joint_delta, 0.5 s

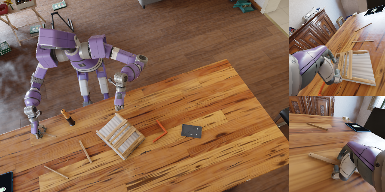R joints 24 38 3 96 44 -50 29, 502 -344 757, 15 40 -91, 93 -36 0, 13, tips 17 27 106, 17 67 108, 6 44 74, -10 40 67. L joints 61 66 -15 120 69 -83 20, 482 299 1023, 0 0 -100, -97 26 0, 12, tips 17 -28 106, 18 -67 108, 6 -43 74, -10 -40 66. Torso joints 418. Base. Camera 1293 498 2397, -54 -1 -84, 9 99 -7

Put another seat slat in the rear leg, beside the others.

R500500500500500500500491t500505500i501491500m500500500r500500500 L500500500500500501500501t500500500i500500500m500499501r500500500
